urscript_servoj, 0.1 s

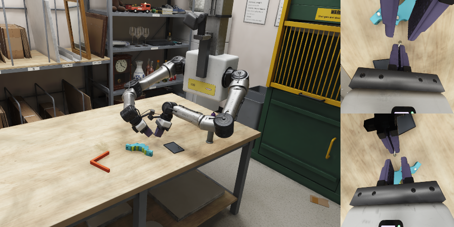R joints 68 19 -77 69 -71 96 -101, 518 -49 120, -58 33 -74, 50 87 0, 20. L joints 64 20 -85 109 47 -82 58, 466 -24 99, 32 -18 -93, -50 -87 0, 2. Torso joints 312. Base. Camera 1541 885 834, -73 -56 -39, -63 77 7
servoj([1.1785, 0.3311, -1.3454, 1.1969, -1.2322, 1.6748, -1.7667]) # right
rq_move(200) # right
servoj([1.1147, 0.3460, -1.4863, 1.9009, 0.8158, -1.4313, 1.0133]) # left
rq_move(250) # left
set_torso([0.312])
set_base([0.000, 0.000, 0.0000])

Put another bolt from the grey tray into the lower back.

servoj([1.1638, 0.3389, -1.3464, 1.2208, -1.2326, 1.6615, -1.7577]) # right
rq_move(222) # right
rq_move(255) # left
set_base([0.000, 0.000, 0.0001])
